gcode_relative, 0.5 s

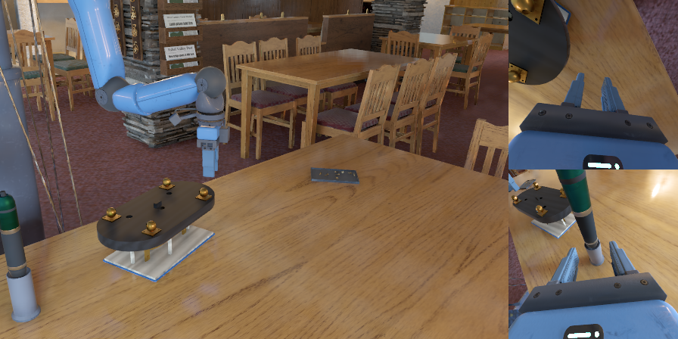R 524 -215 126, 45 76 -48, 86 -52 0, 58. L 444 340 118, 1 -1 -100, -64 77 -1, 34. Base. Camera 1306 -345 573, -66 65 -38, 69 72 3

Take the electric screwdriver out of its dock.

T1 G91 G1 X16.2 Y35.9 Z-6.6 A0.8 B0.0 C0.0 S44.0
